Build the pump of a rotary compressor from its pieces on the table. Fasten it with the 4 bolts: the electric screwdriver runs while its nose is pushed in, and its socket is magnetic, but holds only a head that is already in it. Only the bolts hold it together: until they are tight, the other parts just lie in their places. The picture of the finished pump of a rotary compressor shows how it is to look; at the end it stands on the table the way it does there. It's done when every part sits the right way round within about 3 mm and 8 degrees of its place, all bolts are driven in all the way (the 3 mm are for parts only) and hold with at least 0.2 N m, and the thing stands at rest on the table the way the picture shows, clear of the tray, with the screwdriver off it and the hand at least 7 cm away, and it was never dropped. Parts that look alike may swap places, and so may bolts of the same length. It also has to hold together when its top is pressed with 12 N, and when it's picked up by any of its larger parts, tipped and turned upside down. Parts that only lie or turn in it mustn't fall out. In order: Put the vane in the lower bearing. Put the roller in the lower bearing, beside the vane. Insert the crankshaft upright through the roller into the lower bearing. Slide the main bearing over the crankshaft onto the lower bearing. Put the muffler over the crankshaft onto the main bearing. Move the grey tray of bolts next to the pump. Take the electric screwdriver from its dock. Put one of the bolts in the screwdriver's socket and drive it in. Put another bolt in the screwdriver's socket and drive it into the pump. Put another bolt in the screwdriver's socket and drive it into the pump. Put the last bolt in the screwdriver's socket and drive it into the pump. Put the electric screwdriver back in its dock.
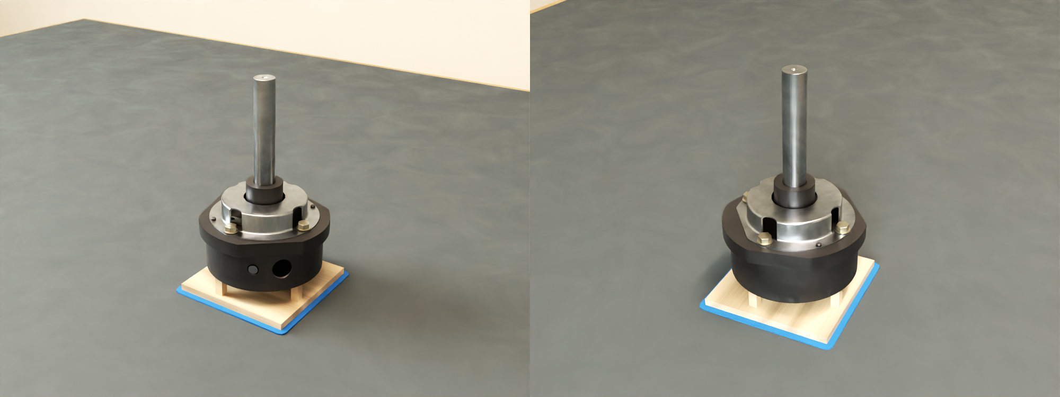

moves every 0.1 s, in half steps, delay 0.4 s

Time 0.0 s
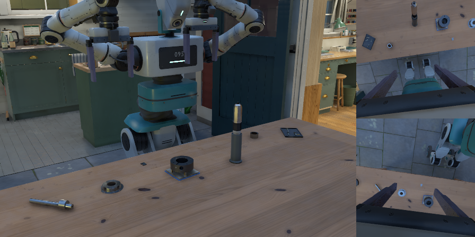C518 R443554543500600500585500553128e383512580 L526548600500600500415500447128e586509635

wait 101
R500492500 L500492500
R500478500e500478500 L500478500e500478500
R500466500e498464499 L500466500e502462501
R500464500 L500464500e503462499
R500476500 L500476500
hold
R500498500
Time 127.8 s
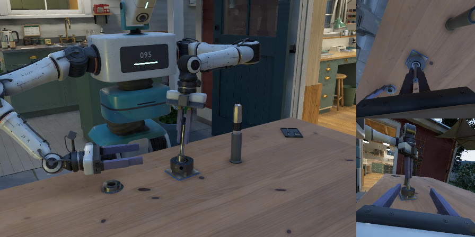C518 R470607500598497521521500402100e353556505 L504607519491599487595505470014e569536575

L498502499511500494500
L497502497512500492500
L497502497512500492500
L497502497514500493500
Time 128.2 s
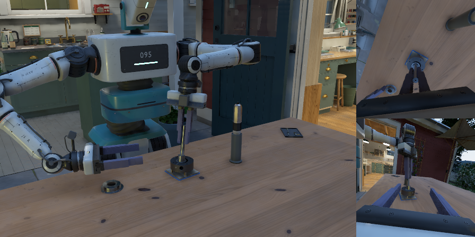C518 R470607500598497521521500402100e353556505 L505607519491599487595504470014e569536575

L497502497514500493500
L497502497
L500502496506500496500
L501502494
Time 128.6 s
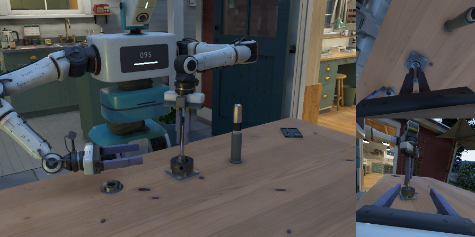C518 R470607500598497521521500402100e353556505 L504607518496600495596502471014e564535569

L503502493
L503502493
L498502495
L495502496
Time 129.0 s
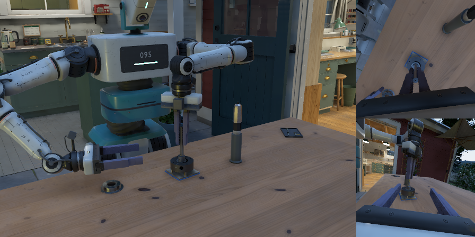C518 R470607500598497521521500402100e353556505 L504607517500600502596501471014e560534565

L494504498
L496500500
L495498502
L497498503
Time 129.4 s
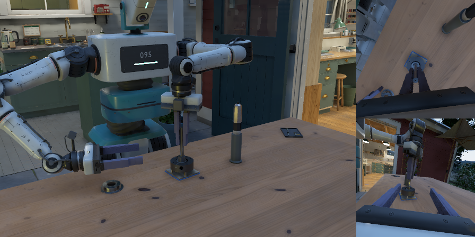C518 R470607500598497521521500402100e353556505 L504607517500600502596501471014e560534565

L499500502
L499502502
L502504501
L500506500
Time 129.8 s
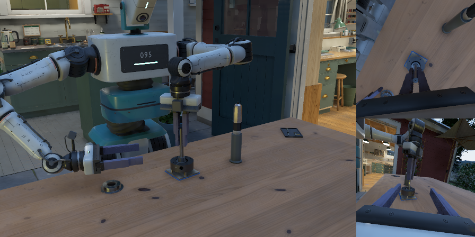C518 R470607500598497521521500402100e353556505 L503608517501600501596499471014e559534565

L500510500
L498510499
L498510499
L500510500
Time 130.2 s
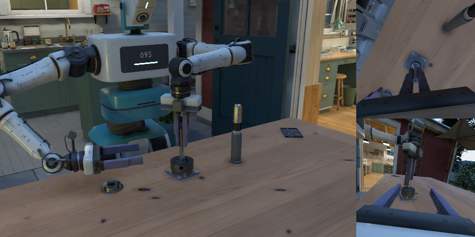C518 R470607500598497521521500402100e353556505 L504608517500600501596500471014e560535565

L500510500
L500506500
hold
hold
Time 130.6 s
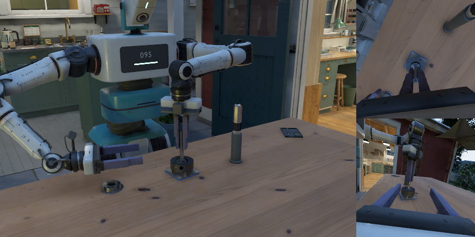C518 R470607500598497521521500402100e353556505 L504611517500600501596500471014e560536565

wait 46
L500504500
L499502502500500500530
hold
hold
hold
hold
